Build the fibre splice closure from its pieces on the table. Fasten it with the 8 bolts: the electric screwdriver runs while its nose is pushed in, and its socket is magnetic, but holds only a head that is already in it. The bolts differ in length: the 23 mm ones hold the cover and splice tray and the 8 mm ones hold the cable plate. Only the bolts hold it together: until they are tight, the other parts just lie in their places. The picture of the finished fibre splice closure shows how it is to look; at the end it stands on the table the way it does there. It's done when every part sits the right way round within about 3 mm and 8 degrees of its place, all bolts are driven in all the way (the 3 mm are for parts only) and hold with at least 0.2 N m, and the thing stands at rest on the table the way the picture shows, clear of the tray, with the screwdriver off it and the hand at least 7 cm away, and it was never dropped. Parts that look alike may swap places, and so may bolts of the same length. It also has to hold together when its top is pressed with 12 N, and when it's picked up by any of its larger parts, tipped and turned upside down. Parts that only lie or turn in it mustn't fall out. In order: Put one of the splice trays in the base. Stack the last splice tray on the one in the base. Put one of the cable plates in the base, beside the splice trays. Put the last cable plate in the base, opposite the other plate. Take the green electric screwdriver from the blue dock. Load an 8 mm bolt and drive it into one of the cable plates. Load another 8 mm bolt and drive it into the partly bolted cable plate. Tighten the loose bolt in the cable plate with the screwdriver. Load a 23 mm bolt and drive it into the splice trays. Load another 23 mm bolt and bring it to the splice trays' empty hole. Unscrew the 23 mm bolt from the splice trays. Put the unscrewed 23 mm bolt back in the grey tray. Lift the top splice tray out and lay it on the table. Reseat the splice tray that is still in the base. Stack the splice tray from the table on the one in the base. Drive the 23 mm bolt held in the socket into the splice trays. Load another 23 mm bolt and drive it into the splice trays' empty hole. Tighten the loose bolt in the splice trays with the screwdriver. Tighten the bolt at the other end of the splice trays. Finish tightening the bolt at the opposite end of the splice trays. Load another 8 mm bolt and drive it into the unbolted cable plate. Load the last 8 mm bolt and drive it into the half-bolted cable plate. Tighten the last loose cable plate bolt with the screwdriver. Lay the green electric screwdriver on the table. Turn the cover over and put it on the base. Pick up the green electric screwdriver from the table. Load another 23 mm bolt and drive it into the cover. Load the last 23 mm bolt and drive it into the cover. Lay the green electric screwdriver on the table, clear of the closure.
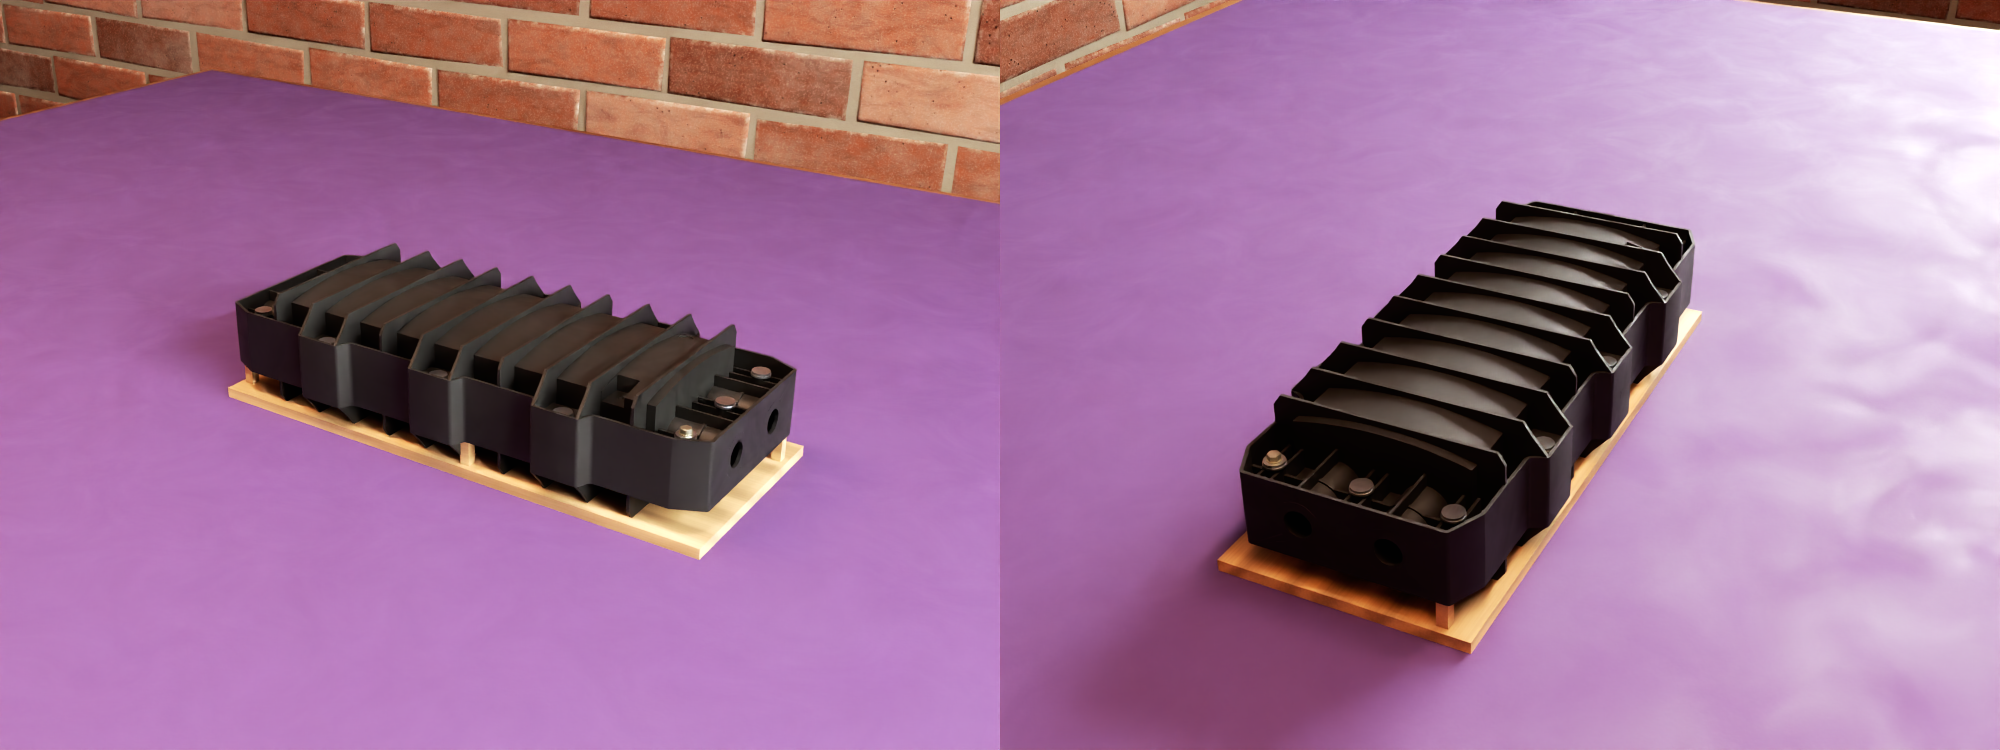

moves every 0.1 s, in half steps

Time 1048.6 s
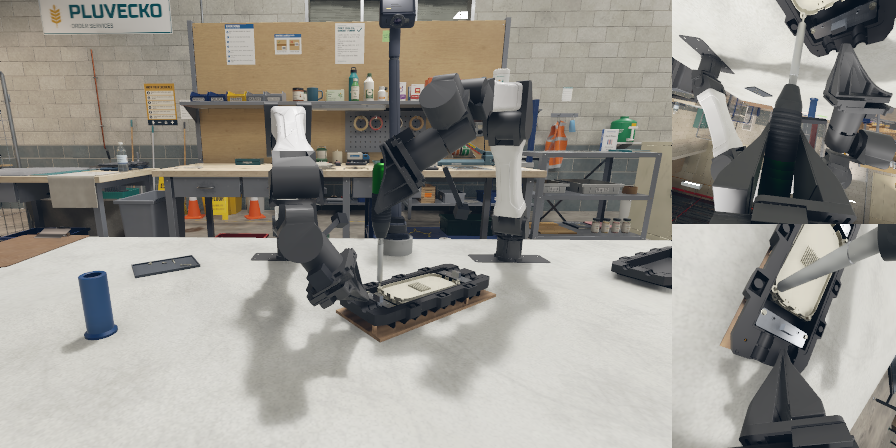C513 R516562396562579502578439489001 L521526411419557517484506402035

hold
hold
hold
hold
hold
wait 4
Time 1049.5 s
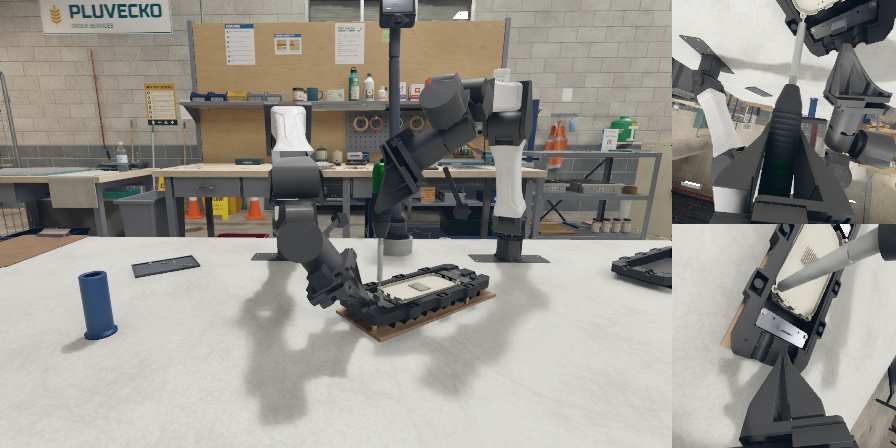C513 R516562396562579502578439489001 L521526411419557517484506402035

hold
hold
hold
hold
hold
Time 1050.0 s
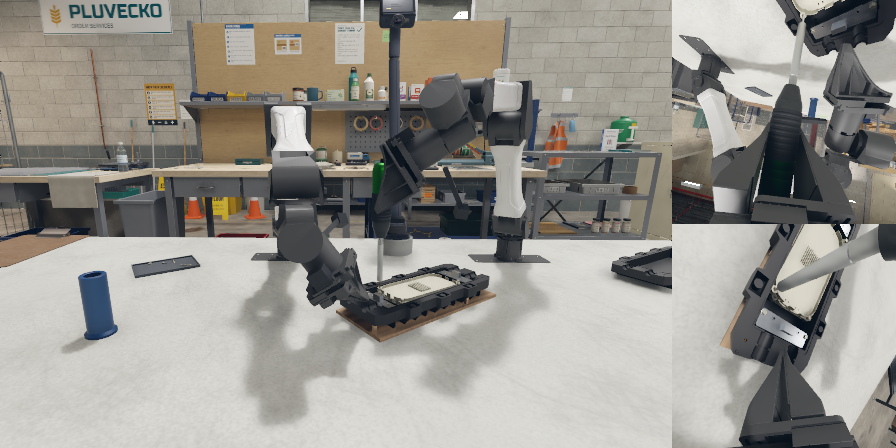C513 R516562396562579502578439489001 L521526411419557517484506402035

hold
hold
hold
hold
hold
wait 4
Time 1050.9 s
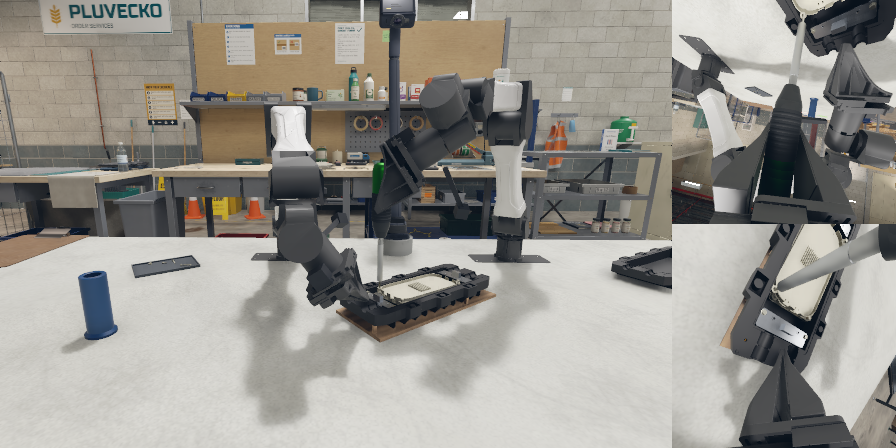C513 R516562396562579502578439489001 L521526411419557517484506402035

hold
hold
hold
hold
hold
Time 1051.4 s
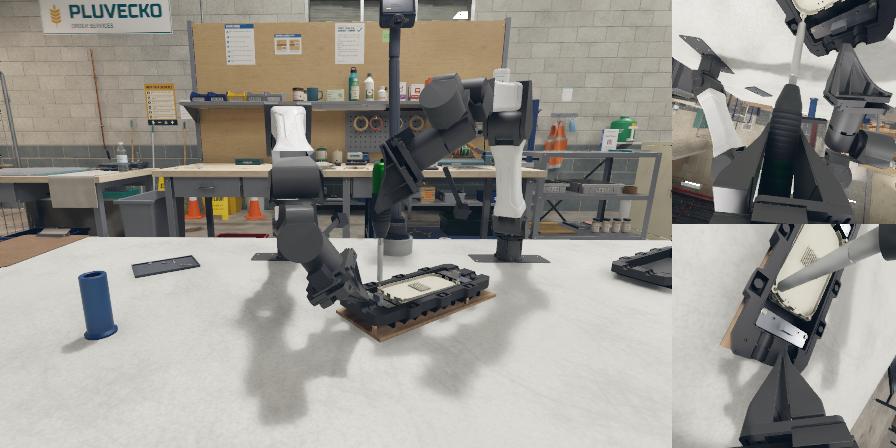C513 R516562396562579502578439489001 L521526411419557517484506402035

hold
hold
hold
hold
hold
hold
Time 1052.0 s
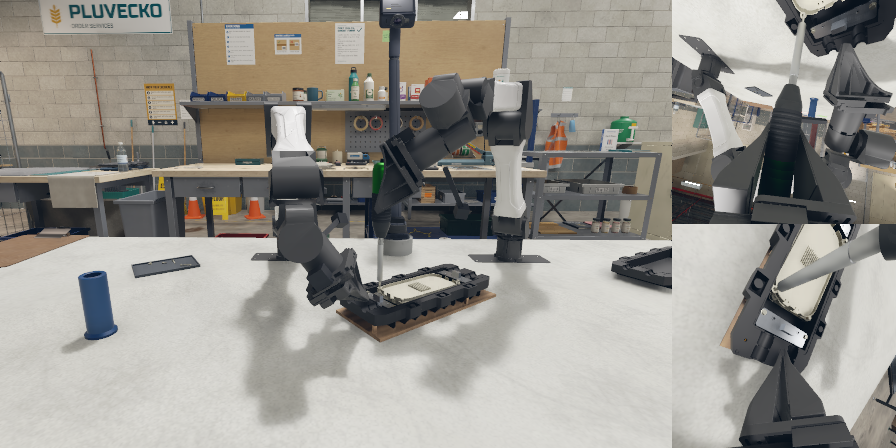C513 R516562396562579502578439489001 L521526411419557517484506402035

hold
hold
hold
hold
hold
hold
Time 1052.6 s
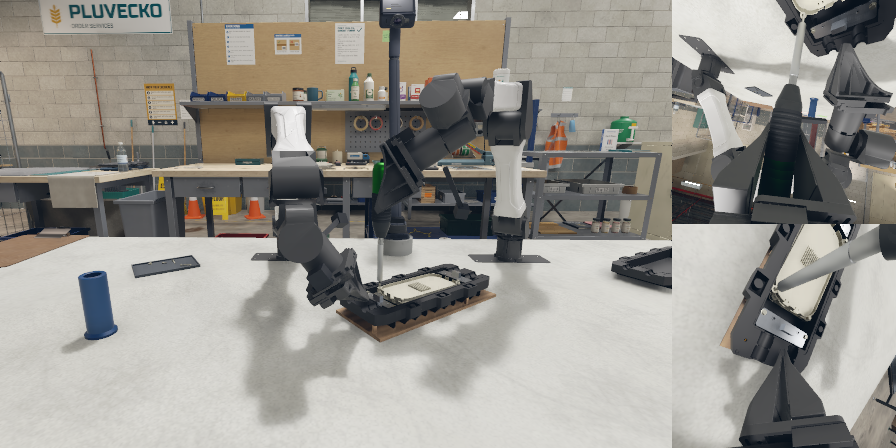C513 R516562396562579502578439489001 L521526411419557517484506402035

hold
hold
hold
hold
hold
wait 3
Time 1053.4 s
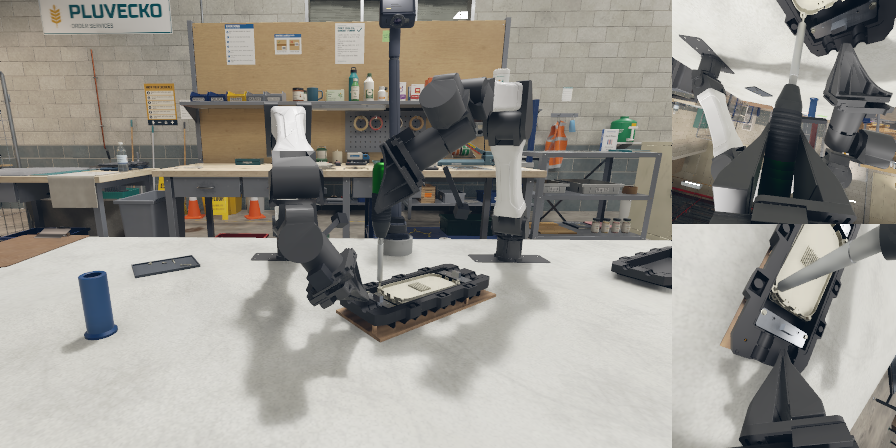C513 R516562396562579502578439489001 L521525411419557517484506402035

hold
hold
hold
hold
hold
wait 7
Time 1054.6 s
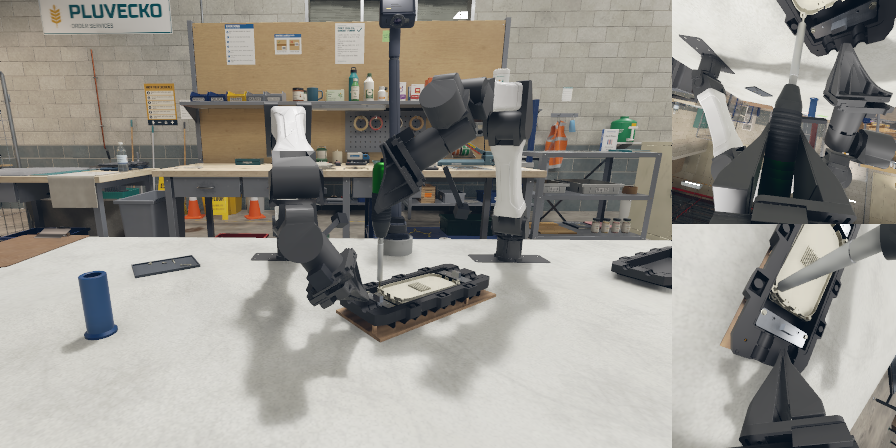C513 R516562396562579502578439489001 L521525411419557517484506402035

hold
hold
hold
hold
hold
hold
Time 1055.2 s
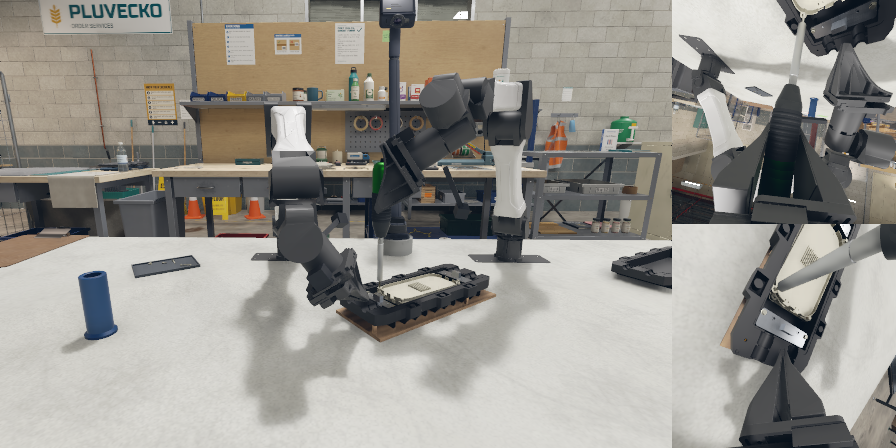C513 R516562396562579502578439489001 L521525411419557517484506402035

hold
hold
hold
hold
hold
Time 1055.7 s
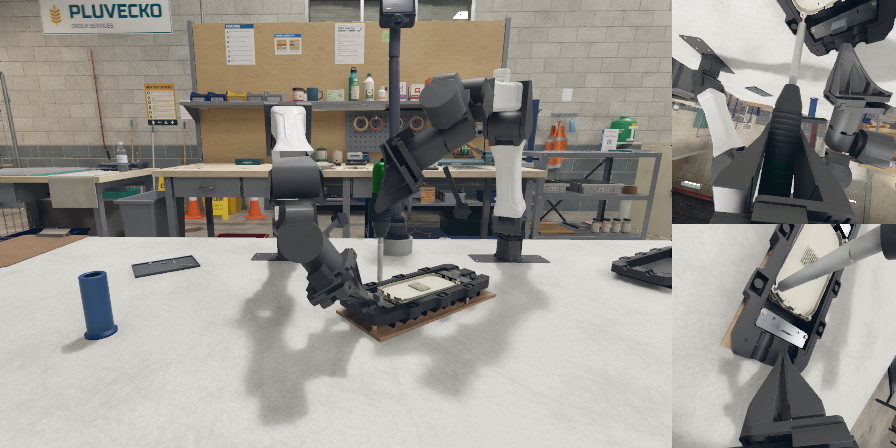C513 R516562396562579502578439489001 L521525411419557517484506402035

hold
hold
hold
hold
hold
hold
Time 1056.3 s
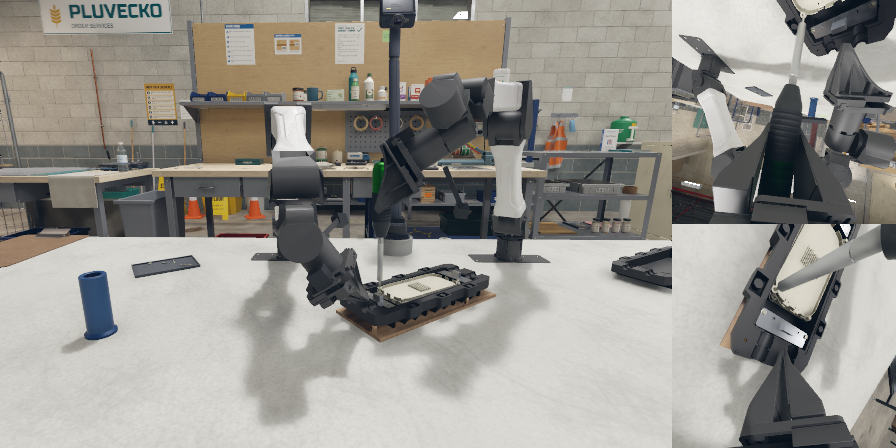C513 R516562396562579502578439489001 L521525411419557517484506402035

hold
hold
hold
hold
hold
hold
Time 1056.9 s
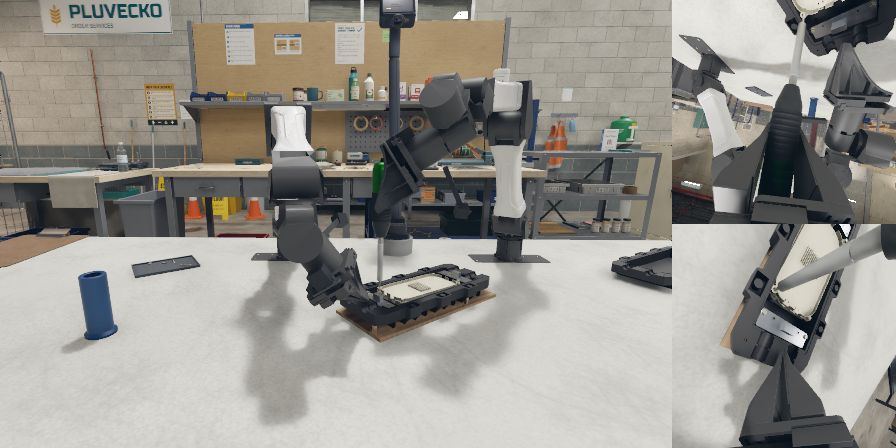C513 R516562396562579502578439489001 L521525411419557517484506402035

hold
hold
hold
hold
hold
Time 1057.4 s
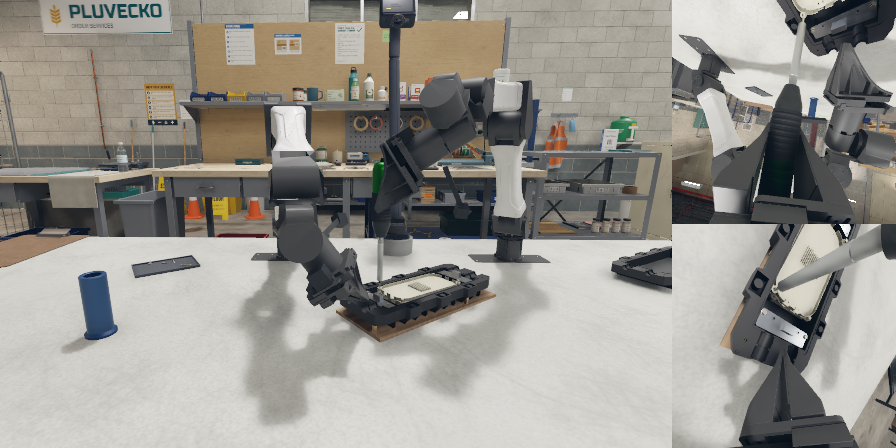C513 R516562396562579502578439489001 L521525411419557517484506402035

hold
hold
hold
hold
hold
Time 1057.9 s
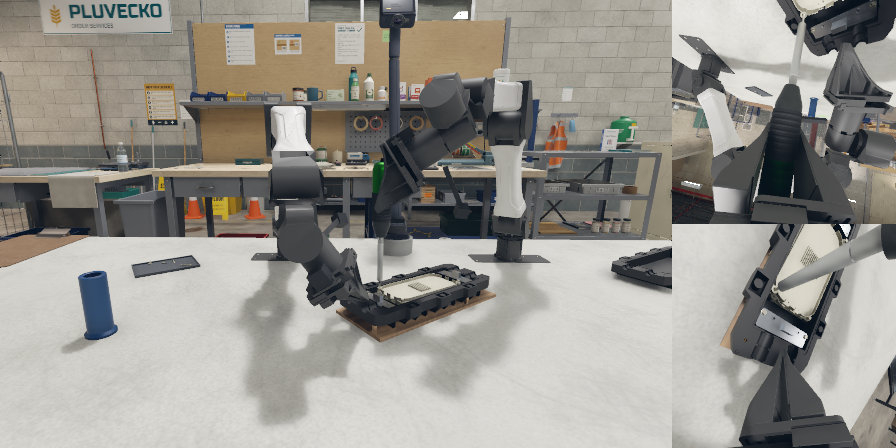C513 R516562396562579502578439489001 L521525411419556517484506402035

hold
hold
hold
hold
hold
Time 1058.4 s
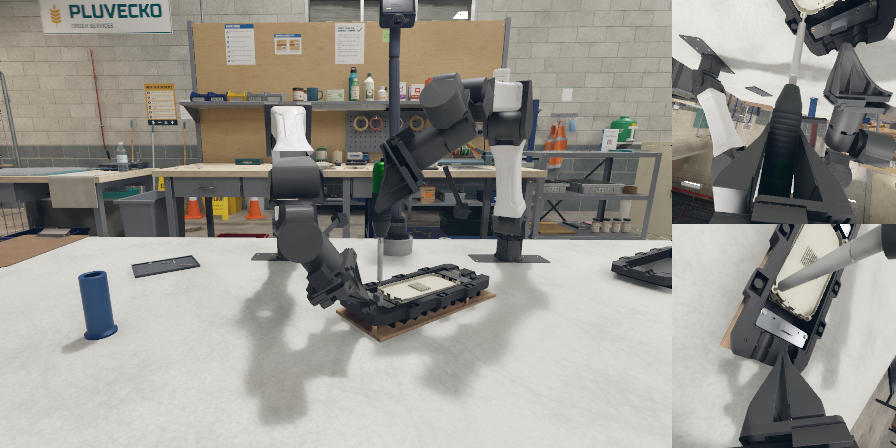C513 R516562396562579502578439489001 L521525411419556517484506402035

hold
hold
hold
hold
hold
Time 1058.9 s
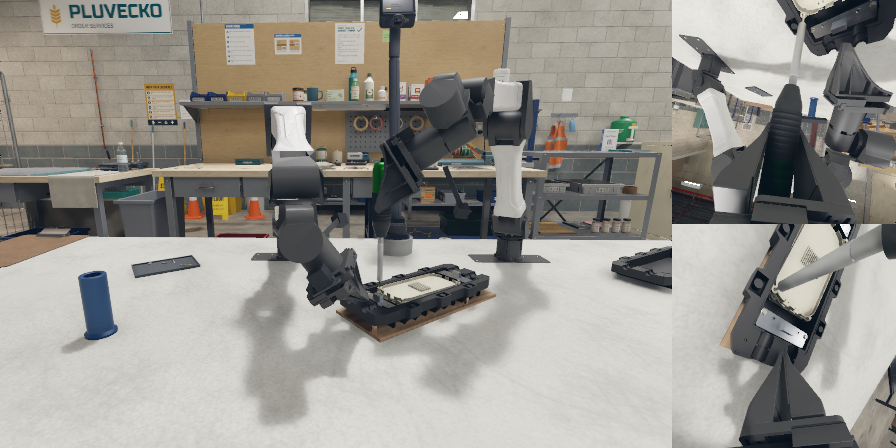C513 R516562396562579502578439489001 L521525411419556517484506402035

hold
hold
hold
hold
hold
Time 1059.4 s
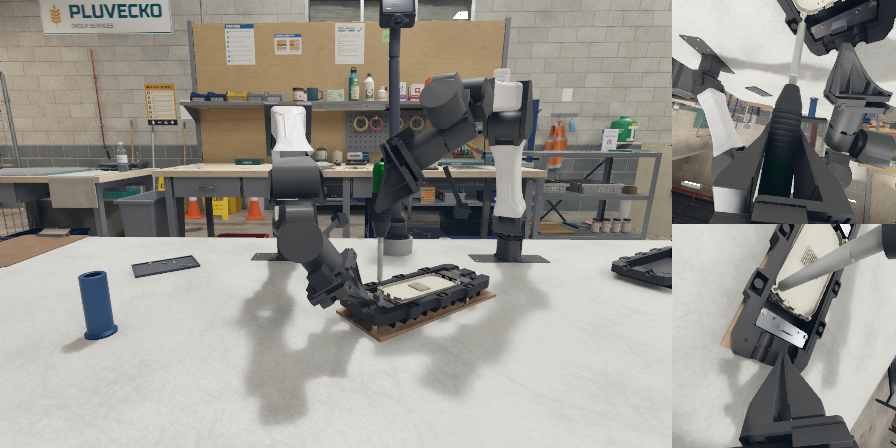C513 R516562396562579502578439489001 L521525411419556517484506402035

hold
hold
hold
hold
L492424506
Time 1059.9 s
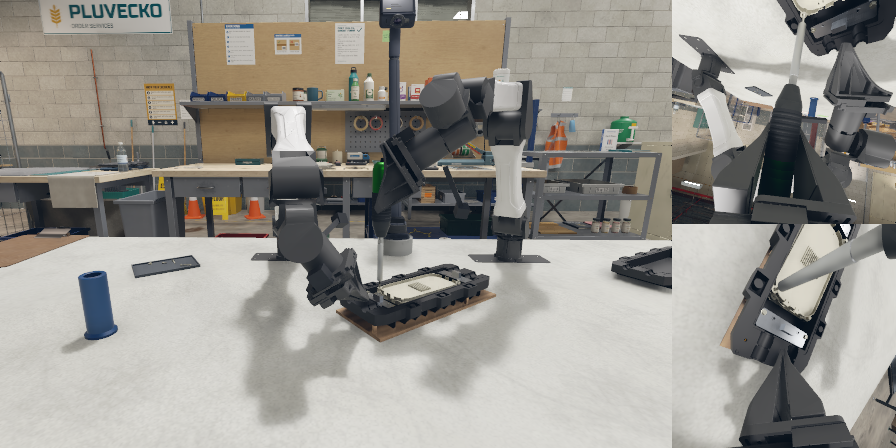C513 R516562396562579502578439489001 L521525411419556517484506402035

L492418506484504520500
L494412506484504522500
L494414506
L494416504
hold
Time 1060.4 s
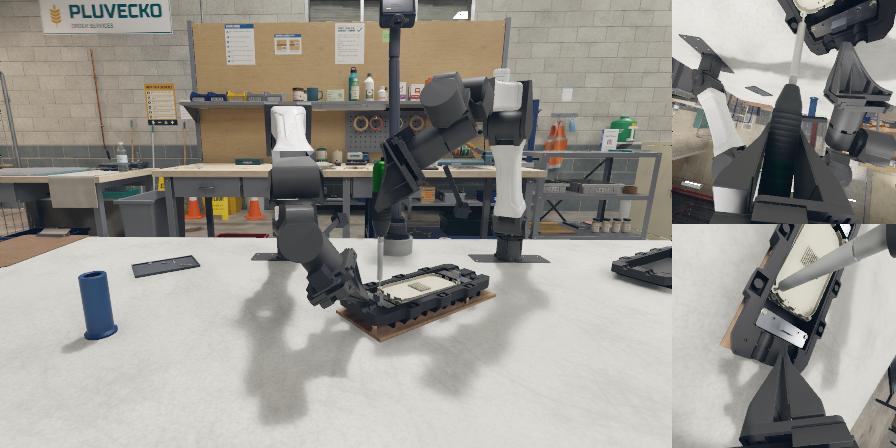C513 R516562396562579502578439489001 L521525411419556517484506401035

L494418504484504520500
hold
hold
hold
hold
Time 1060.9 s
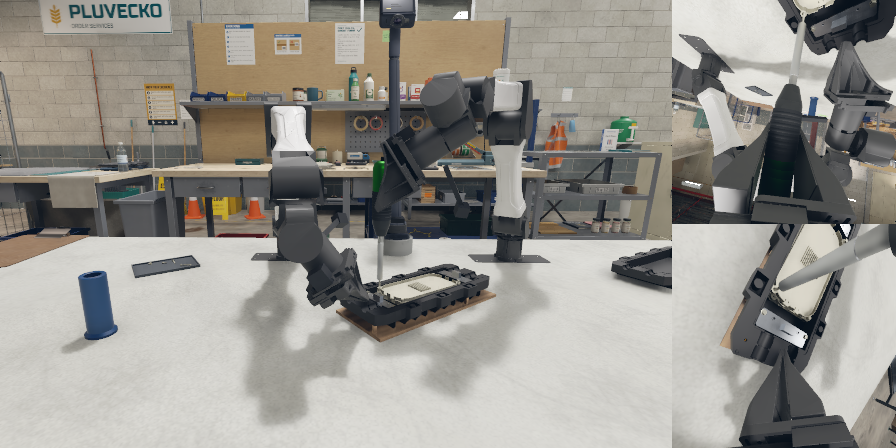C513 R516562396562579502578439489001 L521525411419556517484506401035

hold
hold
hold
hold
hold
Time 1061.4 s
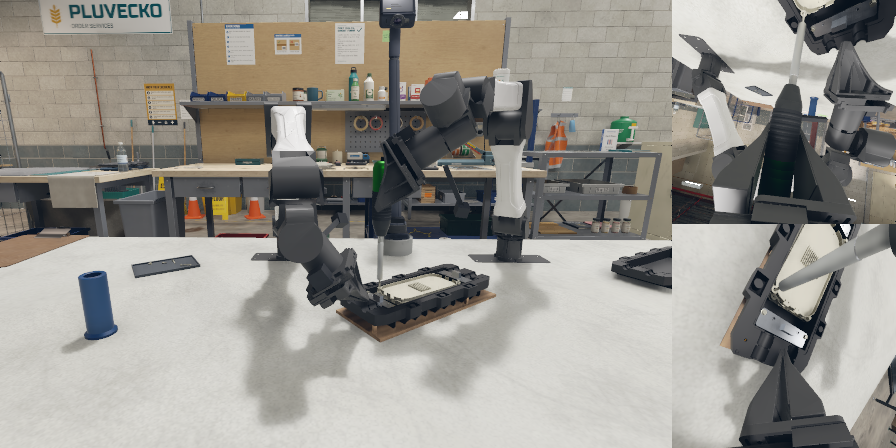C513 R516562396562579502578439489001 L521525411419556516484506401035

hold
hold
hold
hold
hold
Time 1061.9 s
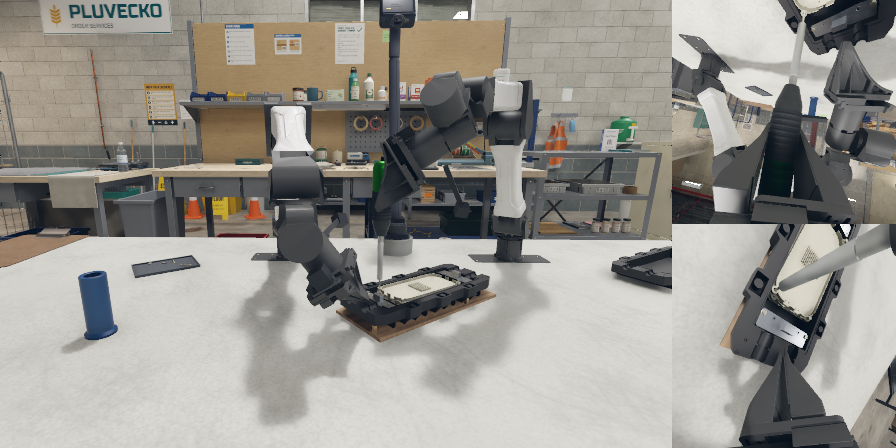C513 R516562396562579502578439489001 L521525411419556516484506401035

hold
hold
hold
hold
hold
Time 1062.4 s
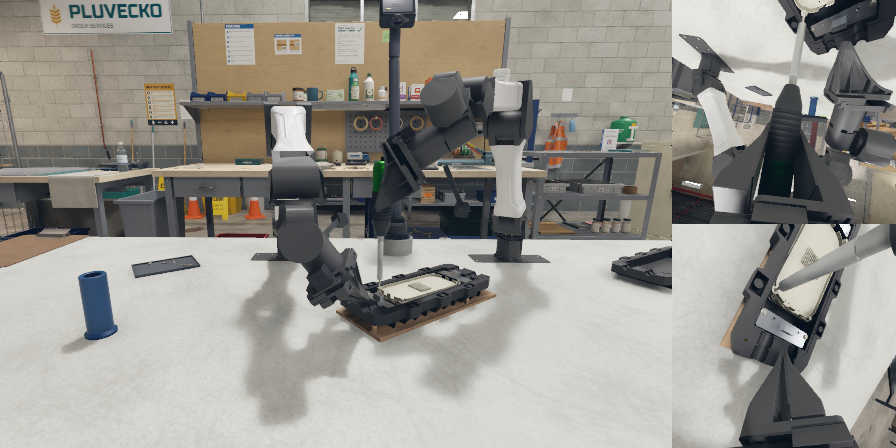C513 R516562396562579502578439489001 L521525411419556516484506401035

hold
hold
hold
hold
hold
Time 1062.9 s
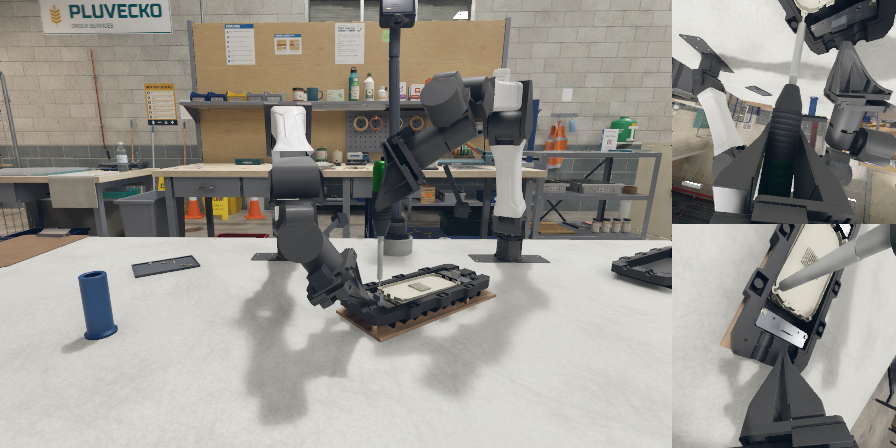C513 R516562396562579502578439489001 L521525411419556516484506401035

hold
hold
hold
hold
hold
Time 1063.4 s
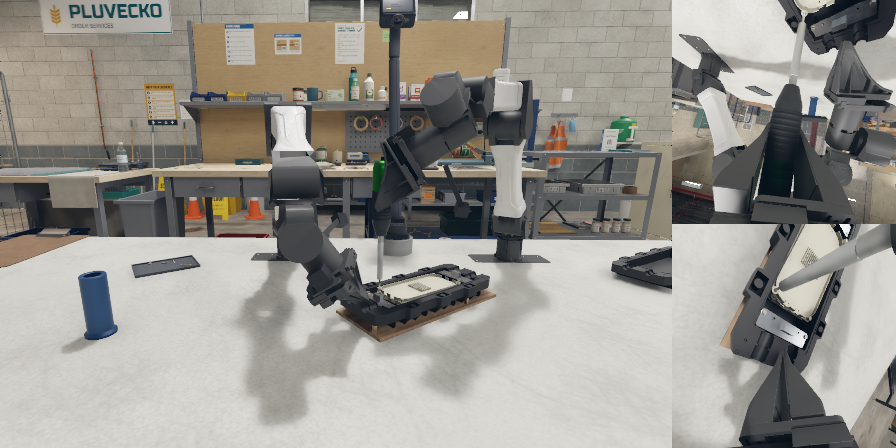C513 R516562396562579502578439489001 L521525411419556516484506401035

hold
hold
hold
hold
hold
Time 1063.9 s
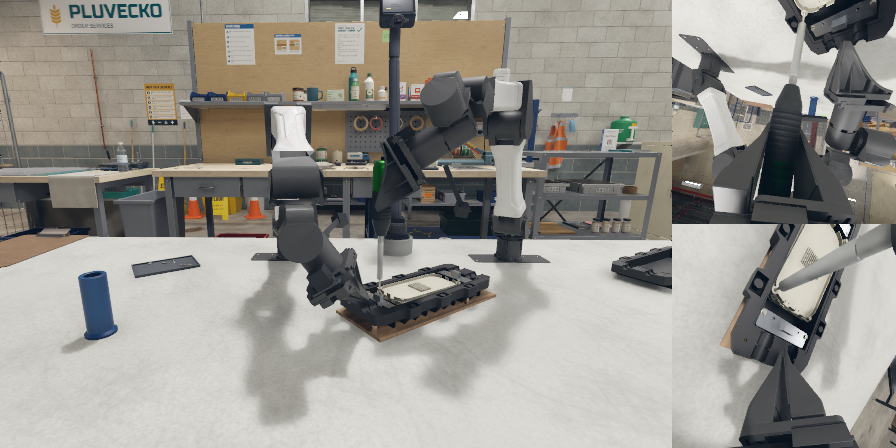C513 R516562396562579502578439489001 L521525411419556516484506401035

hold
hold
hold
hold
hold
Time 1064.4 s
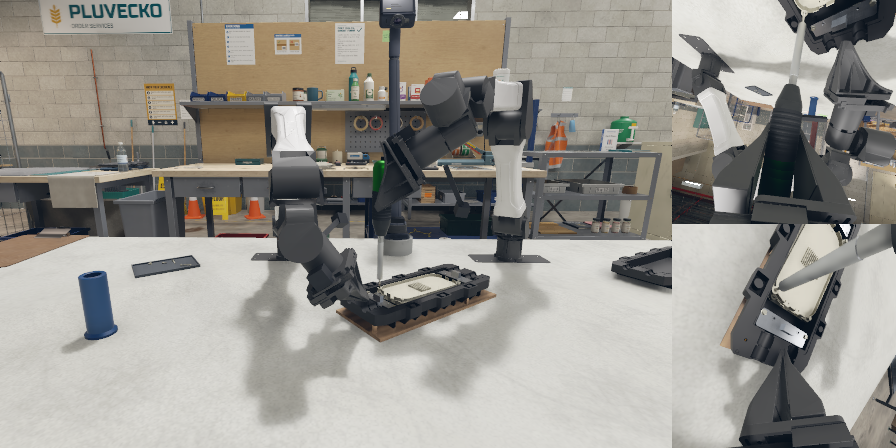C513 R516562396562579502578439489001 L521525411419556516484506401035

hold
hold
hold
hold
hold
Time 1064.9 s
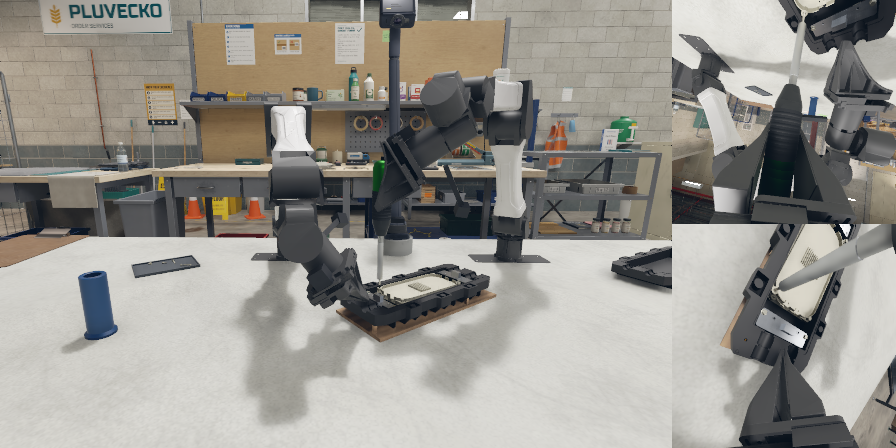C513 R516562396562579502578439489001 L521525411419556516484506401035

hold
hold
hold
hold
hold
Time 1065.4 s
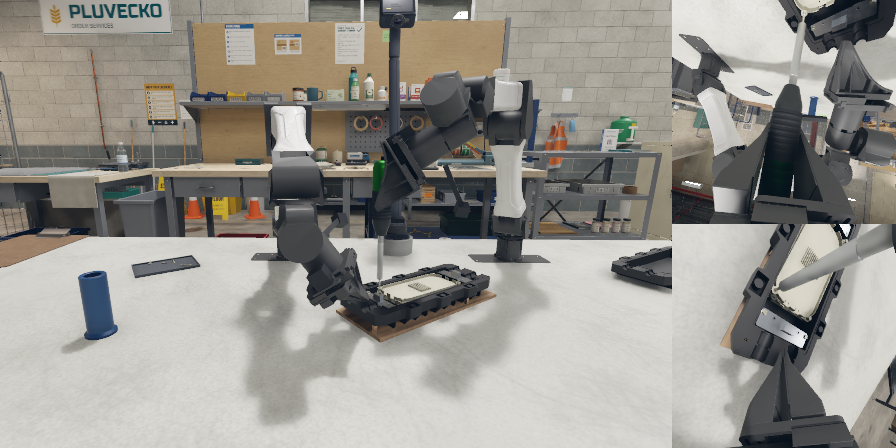C513 R516562396562579502578439489001 L521525411419556516484506401035

hold
hold
hold
hold
hold
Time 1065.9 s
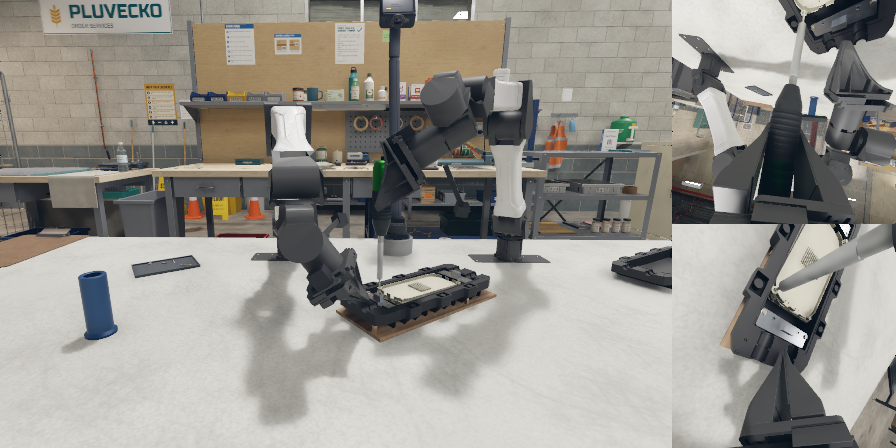C513 R516562396562579502578439489001 L521525411419556516484506401035

hold
hold
hold
hold
hold
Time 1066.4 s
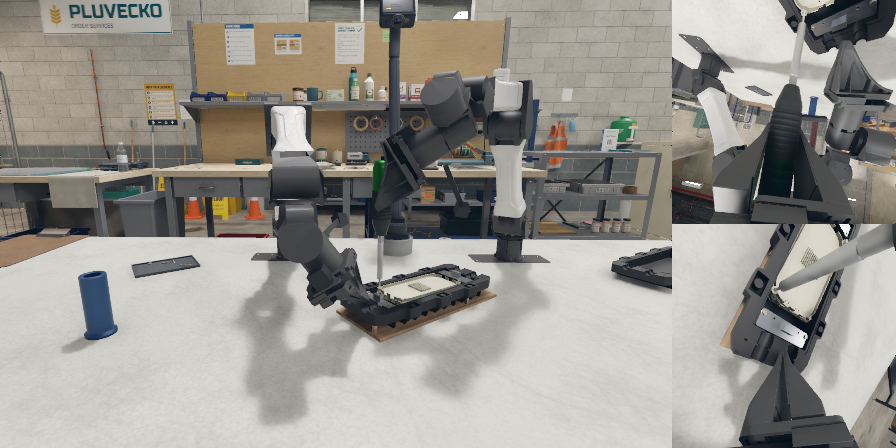C513 R516562396562579502578439489001 L521525411419556516484506401035

hold
hold
hold
hold
hold
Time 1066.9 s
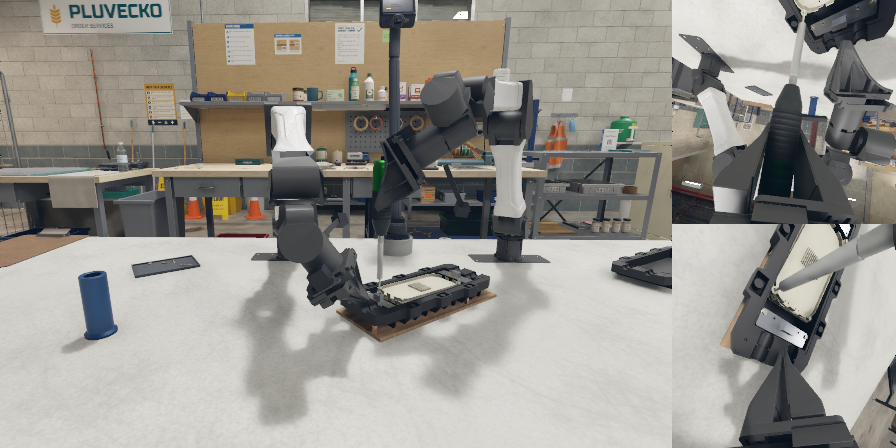C513 R516562396562579502578439489001 L521525411419556516484506401035

hold
hold
hold
hold
hold
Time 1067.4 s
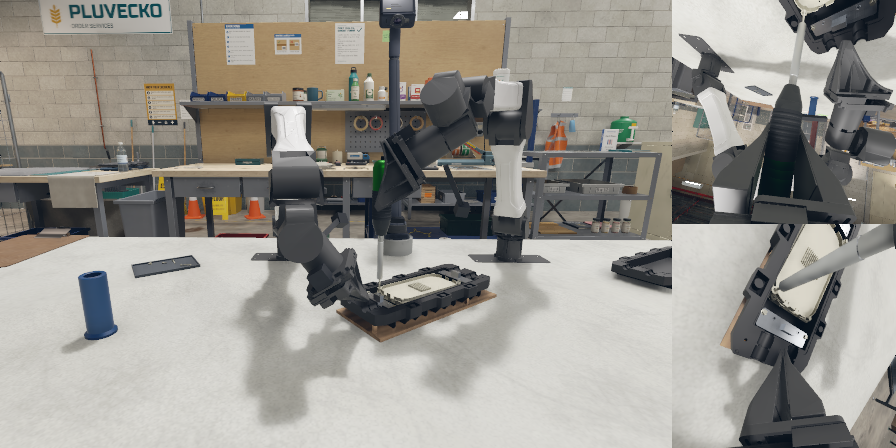C513 R516562396562579502578439489001 L521525411419556516484506401035

hold
hold
hold
hold
hold
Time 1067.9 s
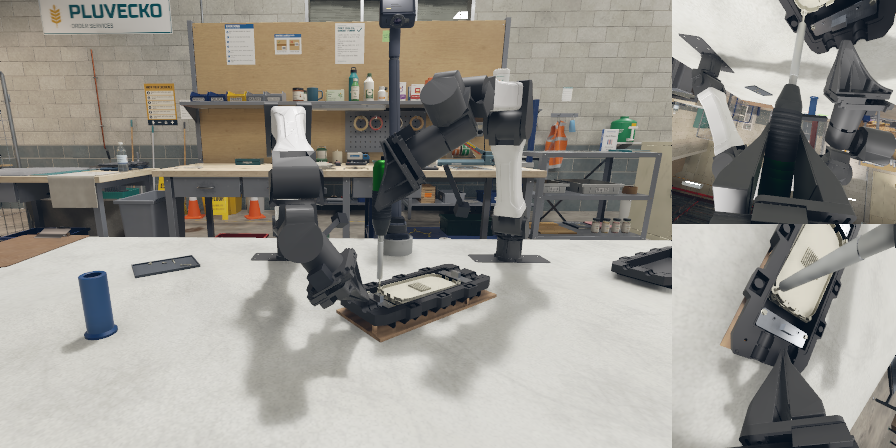C513 R516562396562579502578439489001 L521524411419556516484506401035

hold
hold
hold
hold
hold
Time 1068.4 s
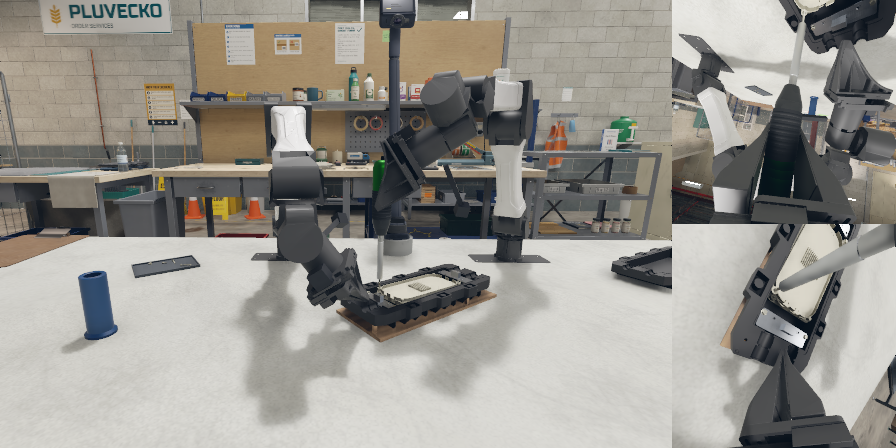C513 R516562396562579502578439489001 L521524411419556516484506401035

hold
hold
hold
hold
hold
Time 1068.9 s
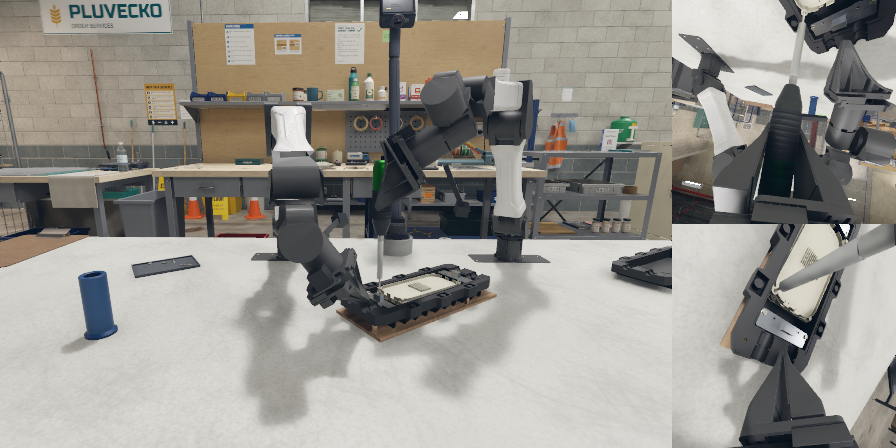C513 R516562396562579502578439489001 L521524411419556516484506401035

hold
hold
hold
hold
hold
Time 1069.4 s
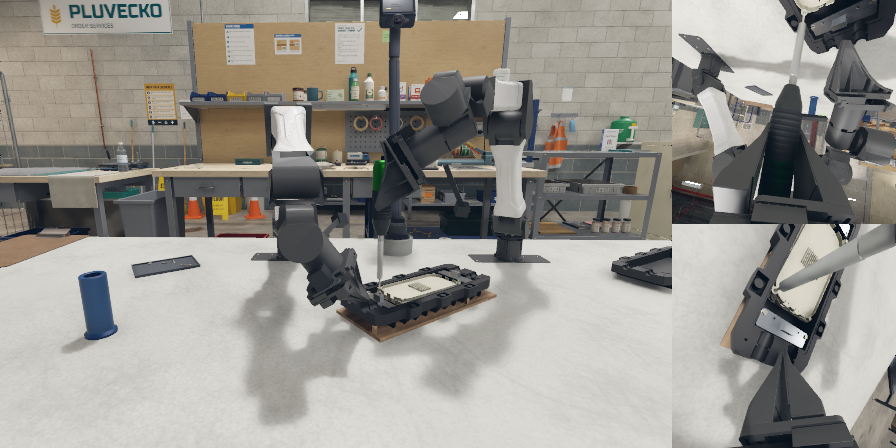C513 R516562396562579502578439489001 L521524411419556516484506401035

hold
hold
hold
hold
hold
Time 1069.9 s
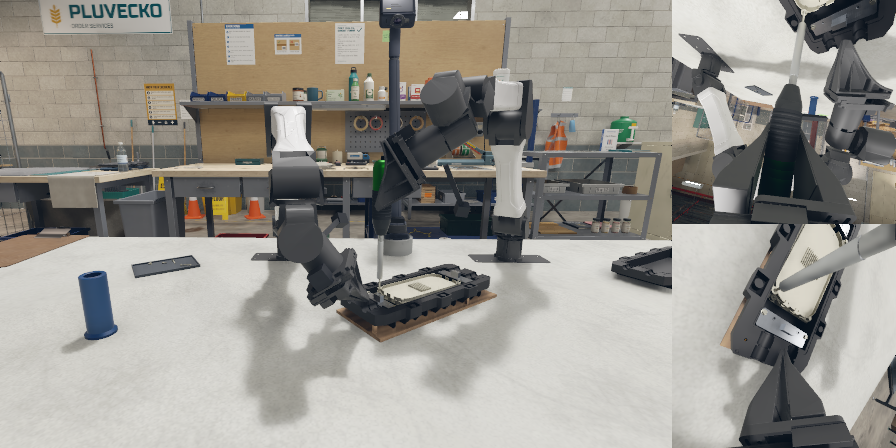C513 R516562396562579502578439489001 L521524411419556516484506401035

hold
hold
hold
hold
hold
hold
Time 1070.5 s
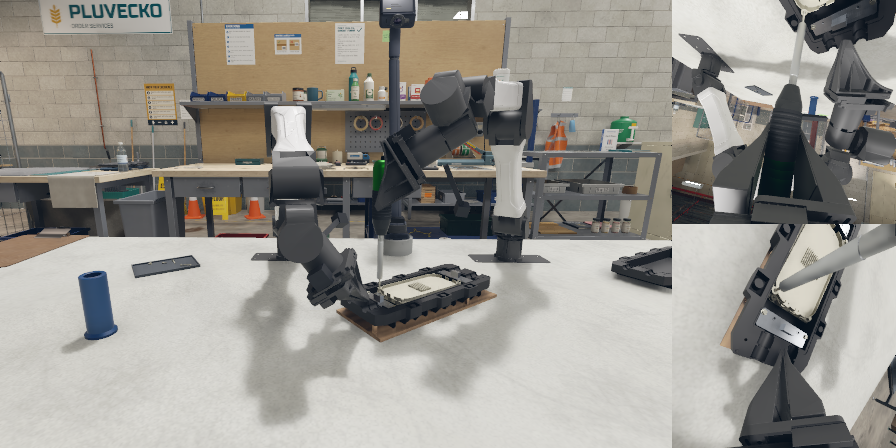C513 R516562396562579502578439489001 L521524411419556516484505401035

hold
hold
hold
hold
hold
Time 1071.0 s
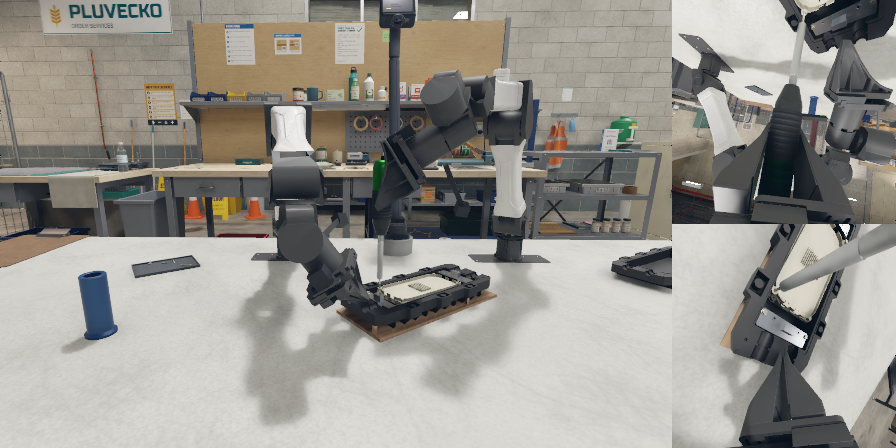C513 R516562396562579502578439489001 L521524411419556516484505401035

hold
hold
hold
hold
hold
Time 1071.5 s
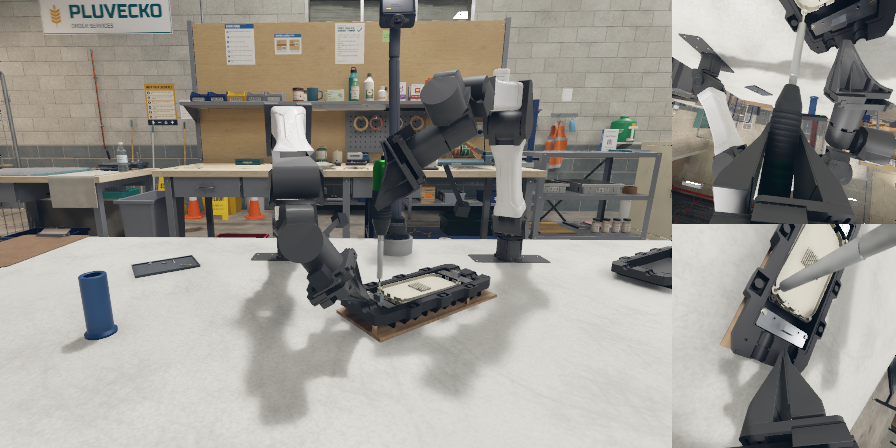C513 R516562396562579502578439490001 L521524411419556516484505401035

hold
hold
hold
hold
hold
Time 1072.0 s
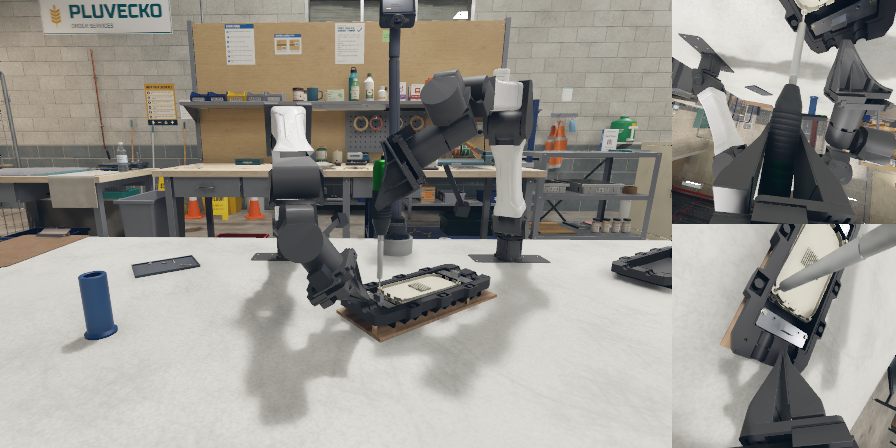C513 R516562396562579502578439490001 L521524411419556516484505401035

hold
hold
hold
hold
hold
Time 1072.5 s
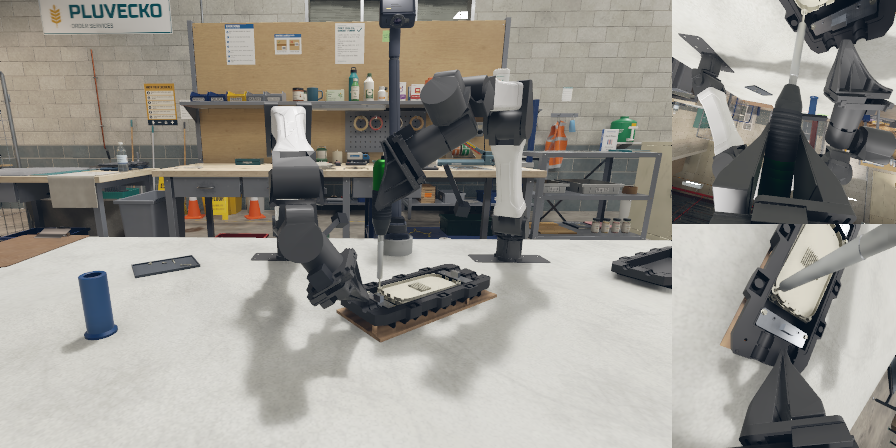C513 R516562396562579502578439490001 L521524411419556516484505401035

hold
hold
hold
hold
L494438496482504516500
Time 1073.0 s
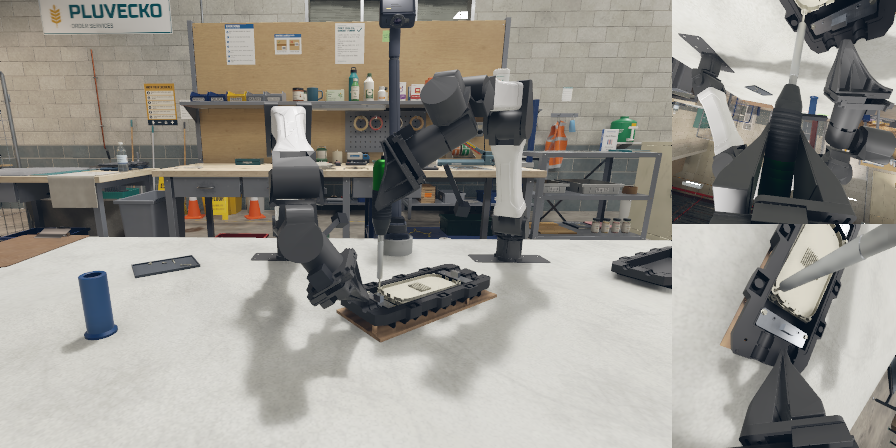C513 R516562396562579502578439490001 L521524411419556516484505401035

L494456482476504512500
L492460484480504512500
L490456492486504514500
L488454498492504516500
hold
